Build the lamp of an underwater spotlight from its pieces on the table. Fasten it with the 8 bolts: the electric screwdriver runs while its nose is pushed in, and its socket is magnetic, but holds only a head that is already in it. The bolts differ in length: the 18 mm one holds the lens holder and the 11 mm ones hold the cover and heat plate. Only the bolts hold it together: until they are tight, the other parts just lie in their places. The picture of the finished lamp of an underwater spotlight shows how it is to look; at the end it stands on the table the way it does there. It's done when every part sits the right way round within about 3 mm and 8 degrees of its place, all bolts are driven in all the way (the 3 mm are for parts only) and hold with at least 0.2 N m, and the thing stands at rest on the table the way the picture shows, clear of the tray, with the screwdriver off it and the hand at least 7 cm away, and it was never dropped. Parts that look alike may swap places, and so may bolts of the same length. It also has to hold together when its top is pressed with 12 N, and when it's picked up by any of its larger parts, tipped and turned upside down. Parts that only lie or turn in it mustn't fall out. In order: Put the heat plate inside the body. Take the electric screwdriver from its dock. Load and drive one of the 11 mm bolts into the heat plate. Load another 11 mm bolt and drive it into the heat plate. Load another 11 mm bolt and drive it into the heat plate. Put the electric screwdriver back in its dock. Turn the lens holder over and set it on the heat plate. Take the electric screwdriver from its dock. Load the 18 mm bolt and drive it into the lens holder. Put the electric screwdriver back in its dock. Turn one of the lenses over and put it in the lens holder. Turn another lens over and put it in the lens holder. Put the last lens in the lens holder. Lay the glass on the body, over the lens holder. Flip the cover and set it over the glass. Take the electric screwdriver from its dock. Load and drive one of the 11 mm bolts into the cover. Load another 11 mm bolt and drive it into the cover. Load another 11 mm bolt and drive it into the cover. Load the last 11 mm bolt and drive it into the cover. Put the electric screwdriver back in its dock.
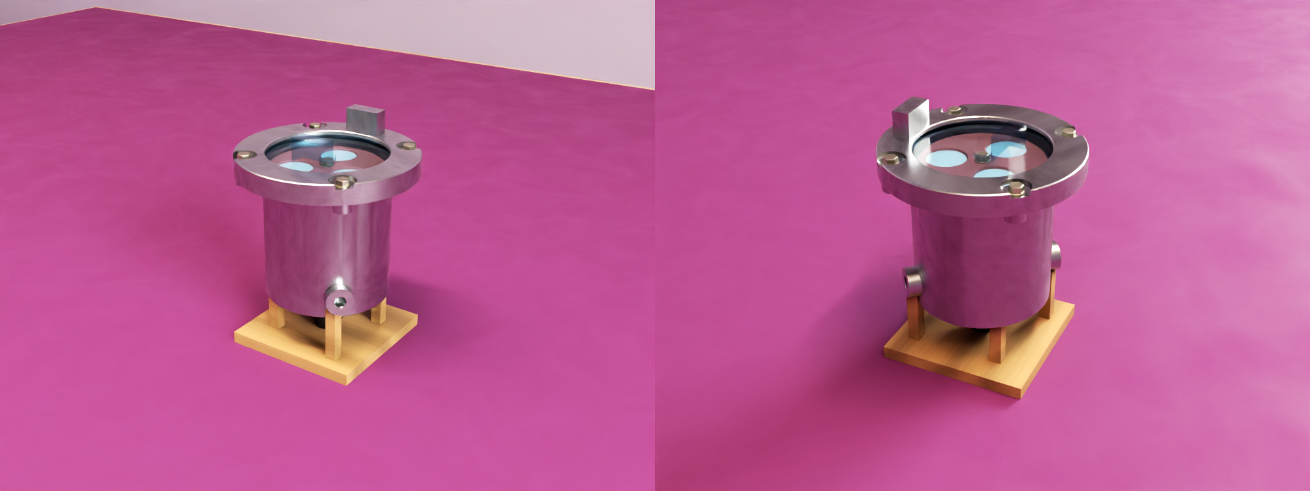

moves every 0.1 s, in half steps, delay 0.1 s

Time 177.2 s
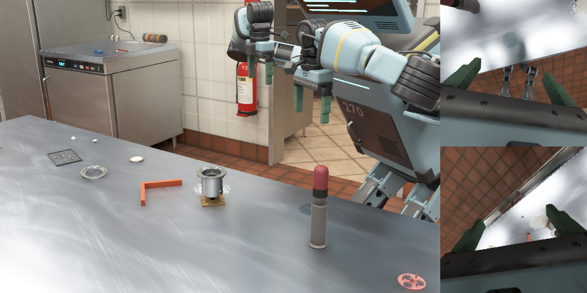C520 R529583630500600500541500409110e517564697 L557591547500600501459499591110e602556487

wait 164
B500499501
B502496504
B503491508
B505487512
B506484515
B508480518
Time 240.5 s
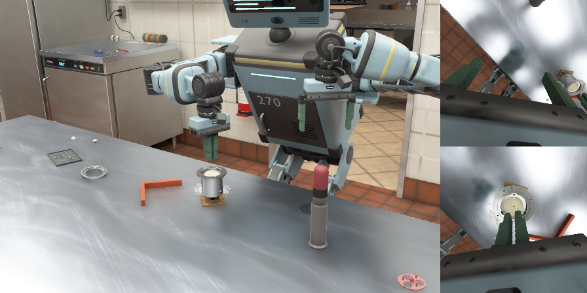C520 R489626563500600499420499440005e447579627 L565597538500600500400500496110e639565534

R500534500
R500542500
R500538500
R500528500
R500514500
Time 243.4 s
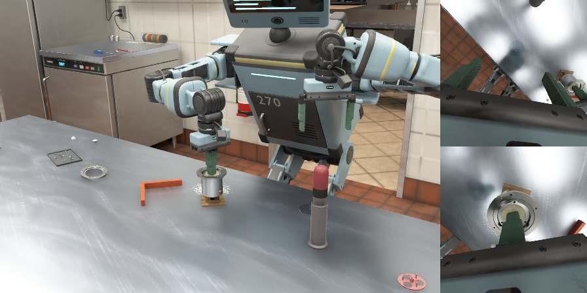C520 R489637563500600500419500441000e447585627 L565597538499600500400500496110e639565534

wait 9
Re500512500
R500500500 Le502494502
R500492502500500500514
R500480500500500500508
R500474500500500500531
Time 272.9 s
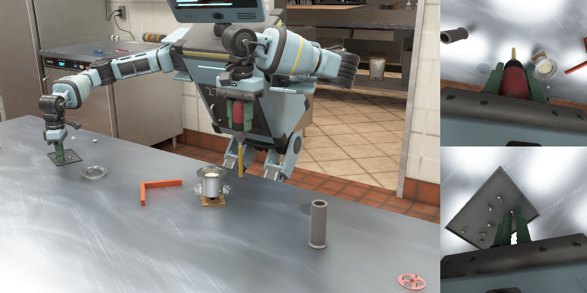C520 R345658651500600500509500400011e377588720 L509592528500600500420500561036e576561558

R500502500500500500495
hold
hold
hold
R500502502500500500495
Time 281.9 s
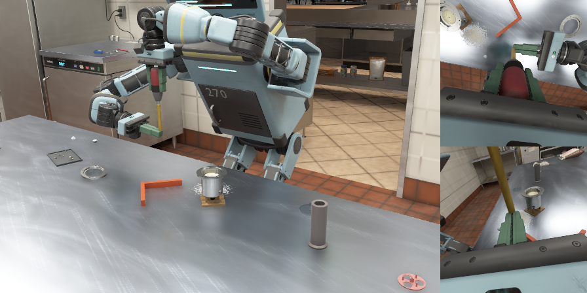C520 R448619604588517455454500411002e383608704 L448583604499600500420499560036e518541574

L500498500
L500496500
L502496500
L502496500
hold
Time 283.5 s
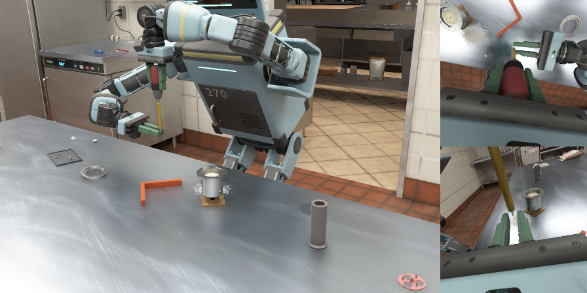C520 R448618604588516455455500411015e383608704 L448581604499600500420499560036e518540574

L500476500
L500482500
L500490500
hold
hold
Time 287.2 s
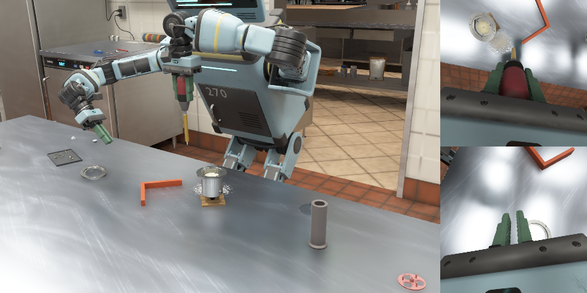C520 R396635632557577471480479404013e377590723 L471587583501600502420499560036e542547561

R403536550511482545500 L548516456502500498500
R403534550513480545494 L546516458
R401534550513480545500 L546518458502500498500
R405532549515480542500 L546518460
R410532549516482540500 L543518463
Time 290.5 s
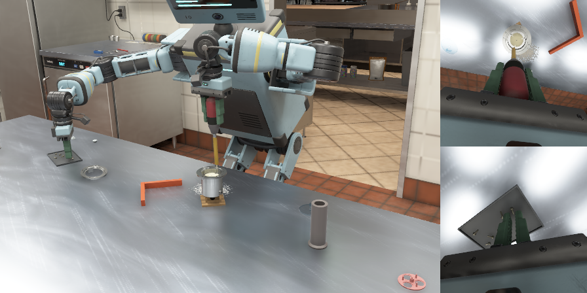C520 R352656654500600501519501402009e377587726 L492598565503600504420500560036e566557557

hold
hold
hold
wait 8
R500502502 L500502502
R500506502 L498506502
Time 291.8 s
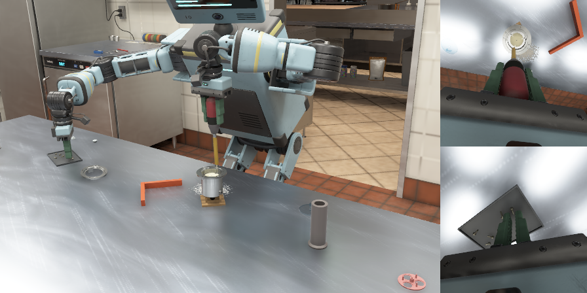C520 R352656654500600501519501402009e377587726 L492598565503600504420500560036e566557557

R498510500 L499512504
R498512500 L499514504
R500510500 L501514504
R500506498 L501512504
L500510502
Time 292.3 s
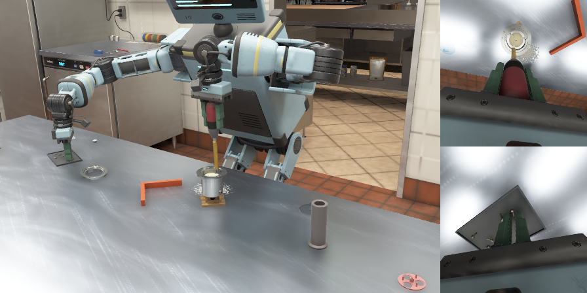C520 R352658654501600501519501402009e377588725 L492602566503600504420500560036e566558557

R500502500 L500506500
L500504498
hold
L500504500
L500506500
hold
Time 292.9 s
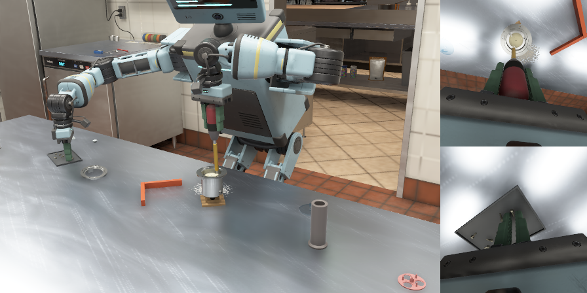C520 R352658654500600501519500402009e377588725 L492603566503600504420500560036e566559557

L500508500
hold
L500506498
L500506498
hold
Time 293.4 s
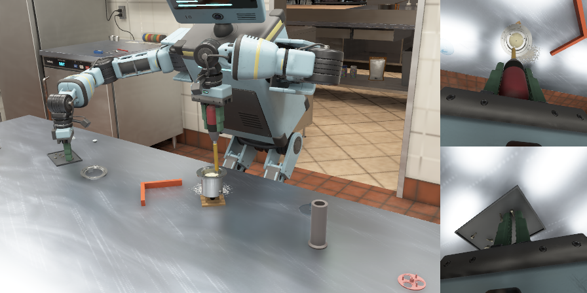C520 R352658654500600500519500402009e377588725 L492604566503600504420500560036e566559557

L500506502502500500500
L500506502
R500502500500500500503
R500502500500500500503 L500504502
R500502498500500500489 L500502502
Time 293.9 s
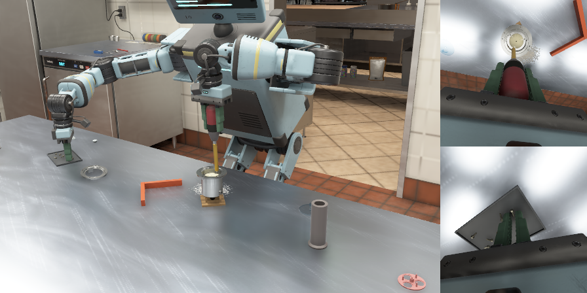C520 R352658654500600501519500402012e377588725 L492604565503600504420500560036e566559557

L499502504
L499502506
L499502508
hold
hold
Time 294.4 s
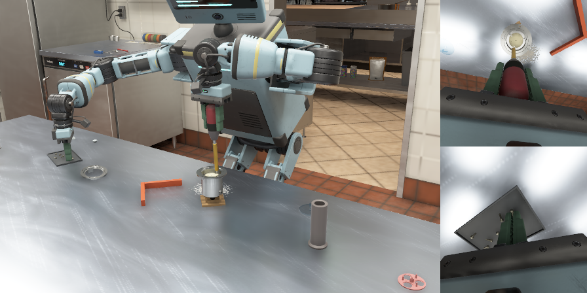C520 R352658654500600500519500402002e377588725 L492603566504600504420500560036e566559557

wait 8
L500502500
hold
L500504500
hold
L500506500
hold
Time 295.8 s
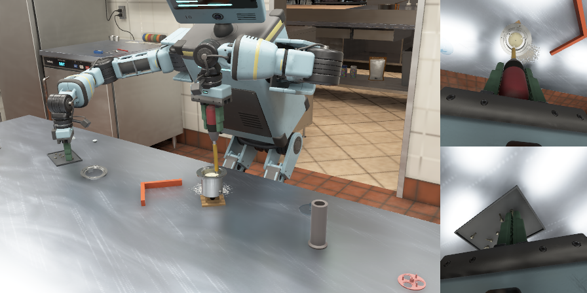C520 R352658654500600500519500402002e377588725 L492604566503600504420500560036e566559557

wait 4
L500502502
L500500502
L500500500
hold
L500500498
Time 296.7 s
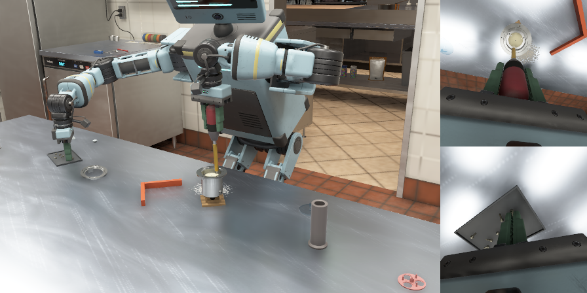C520 R352658654500600500519500402002e377588725 L492604566503600504420500560036e566559557

L502500498
hold
hold
L498498502
L496498503
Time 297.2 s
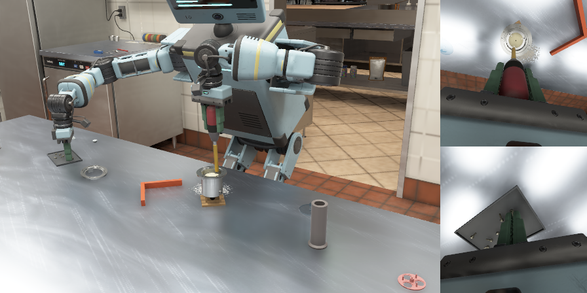C520 R352658654500600500519500402002e377588725 L492604566503600505420500560036e566560557

hold
L498496500
hold
L500498500
L502498500
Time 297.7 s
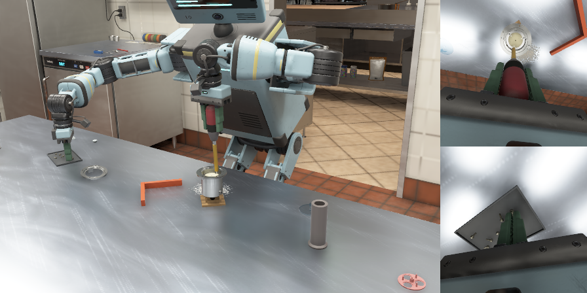C520 R352658654500600500519500402002e377588725 L491604566504600505420500560036e565560557

hold
hold
L498500500
hold
L500502500
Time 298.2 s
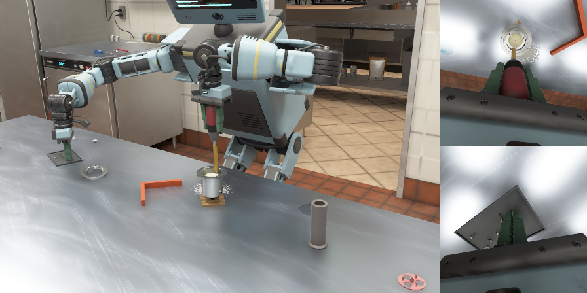C520 R352658654500600500519500402002e377588725 L491604566504600505420500560036e566560557

hold
L500500500
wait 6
L500502500
L500504500
L500506500
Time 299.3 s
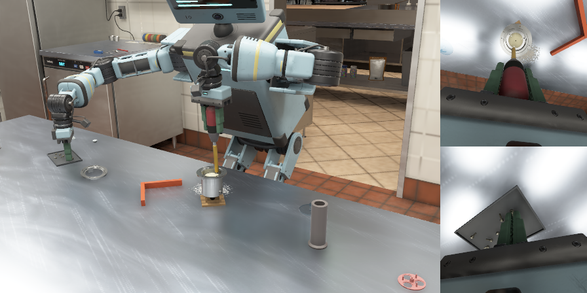C520 R352658654500600500519500402002e377588725 L491605566504600505420500560036e566560556

L500512500
L500512500e502498500
Re500498502 L500512500
Le502502500
hold
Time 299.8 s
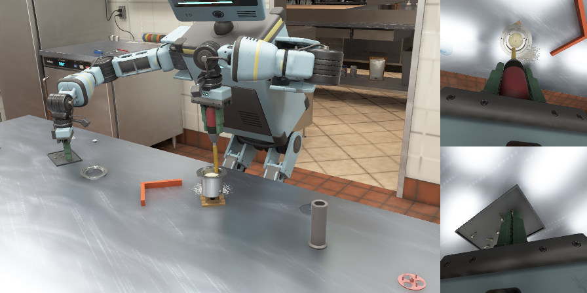C520 R351658654500600500519500402002e377587725 L491606566504600504420500560036e566560556

hold
R502502500
hold
hold
hold
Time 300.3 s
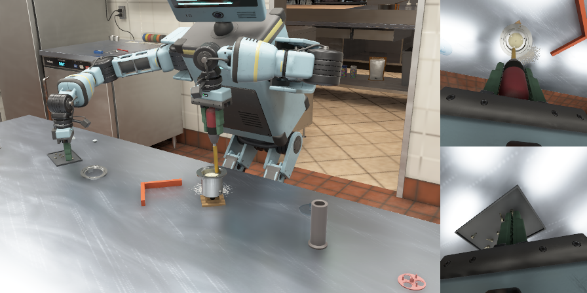C520 R352658654500600500519500402002e377587725 L492606566504600505420500560036e566560556

hold
L500510500
hold
hold
hold
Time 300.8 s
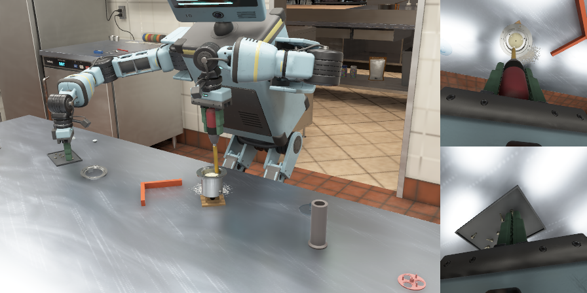C520 R352658654500600500519500402002e377587725 L492606566504600504420500560036e566560556

L502510500
hold
hold
hold
hold
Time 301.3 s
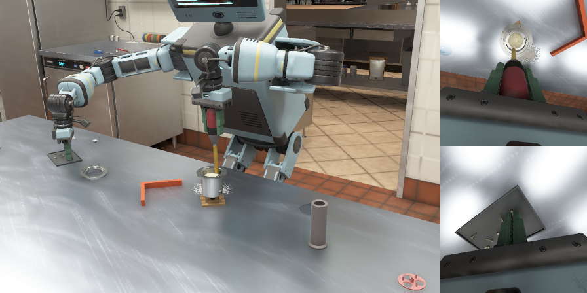C520 R352658654500600500519500402002e377587725 L492606566503600505420500560036e566560557

hold
hold
hold
hold
L502510500
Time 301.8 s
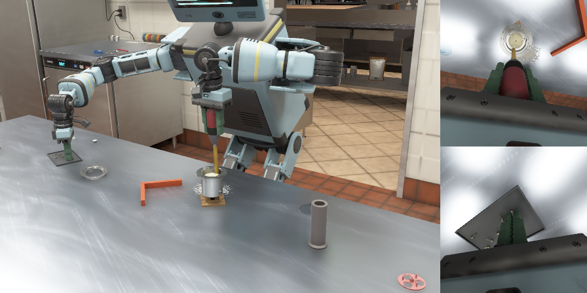C520 R352658654500600500519500402002e377587725 L492606566503600505420500560036e566560556

hold
L500510500
hold
hold
hold
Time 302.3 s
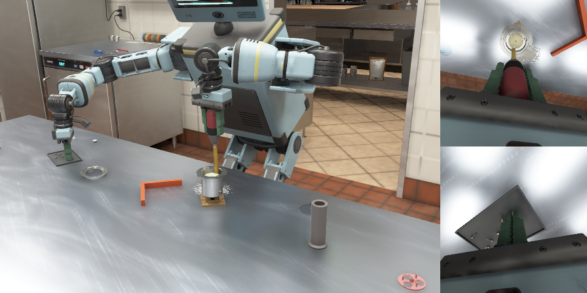C520 R352658654500600500519500402002e377587725 L492607566503600505420500560036e566560556

hold
hold
hold
hold
hold
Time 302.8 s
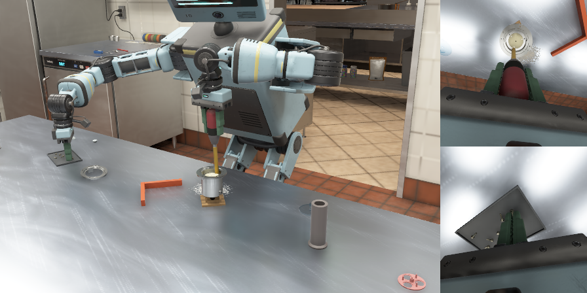C520 R352658654500600500519500402002e377587725 L492607566503600505420500560036e566560556

hold
hold
hold
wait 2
L500506500
L500502500
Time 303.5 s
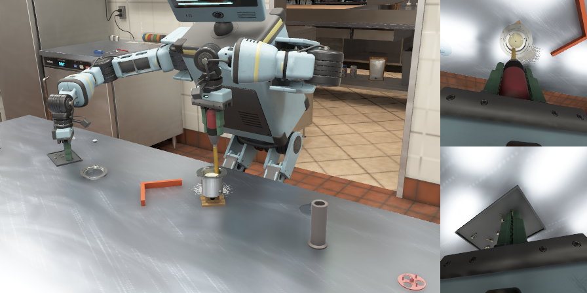C520 R352658654500600500519500402002e377587725 L492607566503600505420500560036e566560556

L500498498
L500494498
L500494498
L500492500
hold
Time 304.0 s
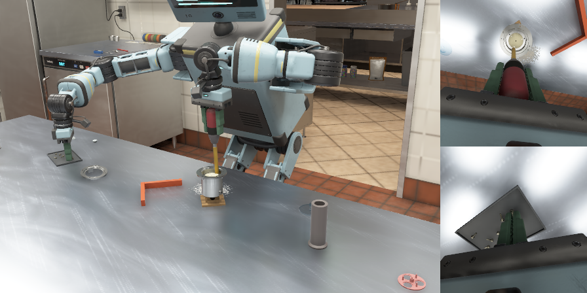C520 R352658654500600501519501402002e377587725 L492606566503600505420500560036e566560556

hold
hold
hold
hold
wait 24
R500496500 L496488503
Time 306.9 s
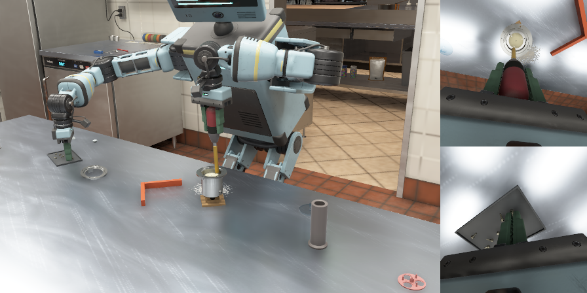C520 R352658654500600501519501402002e377587725 L492605566503600505420500560036e566560557

R502488500 L493476505
R504472497498500498500 L487454510
R511460494497502494500 L482434513498500502500
R528458485494508487500 L478416516
R548460472490512477500 L475408518e468448513
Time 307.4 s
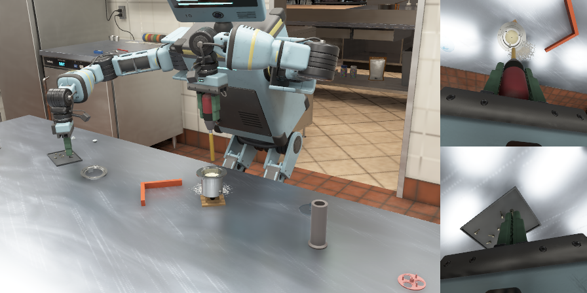C520 R354652653503600499517498402002e377585726 L488594568503600504420500560036e563556557

R570462459485516466500 L469412523498500500500e465434520
R586466452483520458500 L464424528e463436522
R591466447485522454500 L451446536498500502500
R593466445484522452500 L438468544
R591466445486520452500 L427486552498500502500e428478521
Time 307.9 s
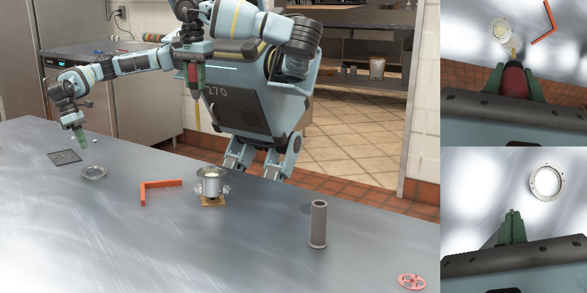C520 R375642641536592482496482402002e377585725 L478574576502600503420500560036e552541562

R591466445488518451500 L420494557
R593466447490518449500 L418498557
R591466447492518449500e502520486 L418500556498500502500e418486535
R591462449492516449500 L420500555
R590458451494514448500 L422496557498500502500
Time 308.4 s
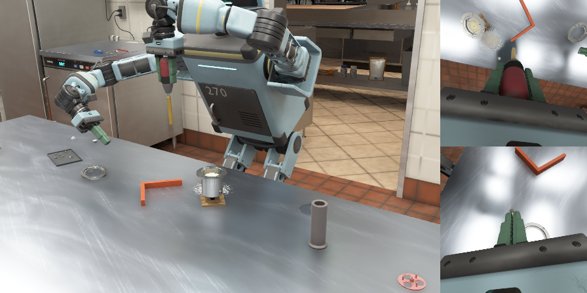C520 R400632626569564466470482406002e377591721 L456574591501600502420500560036e530536570

R590458451496512448500 L422496559
R588460452496510448500 L424498557498500502500e430492554
R582462455496508452500 L433504549
R572468458496506460500 L446508541498500502500
R558476469498504474500 L466518528
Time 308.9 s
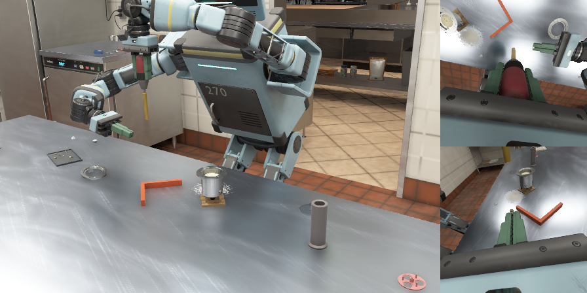C520 R423621613586526457456496410002e380600715 L436574606500600500420500560036e509535583

R545482477500502486500 L480524515
R530490485499500494500 L493520505
R517498491 L498514500
R508500497
hold
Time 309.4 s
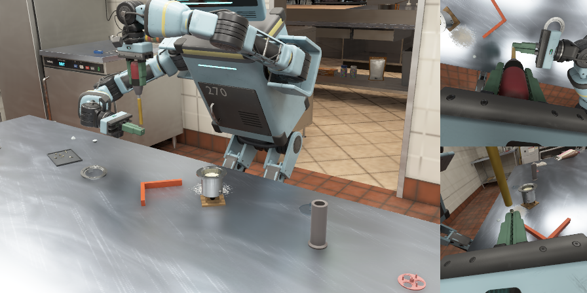C520 R432618609588517456455500411002e382605710 L432579609499600500420499560036e504538586

L502498500
hold
hold
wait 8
L502502500
L502506500
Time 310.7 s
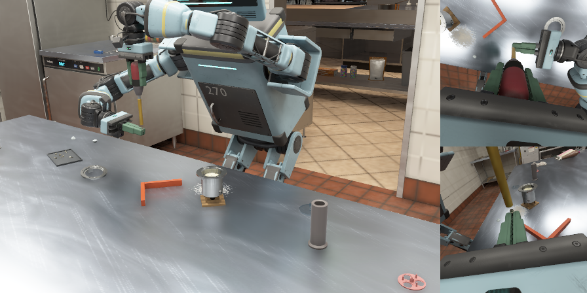C520 R433618609588517456455500411002e382605710 L432579609499600500420499560036e504538586

L502510498
L502510498
L502508500
L502506500e504498499
R500498500e496494501 L500506500
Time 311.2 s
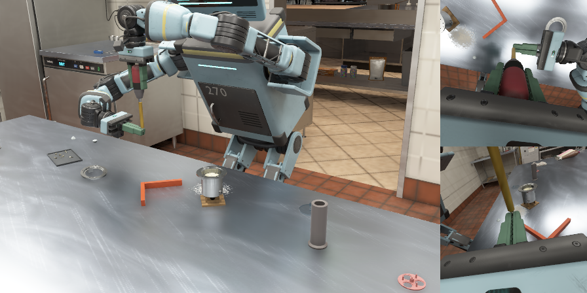C520 R433618609588517456455500411002e382605710 L432582609499600500420500560036e505539585

R500496500 L500508502
L500510502
L502512500
L502510500
hold
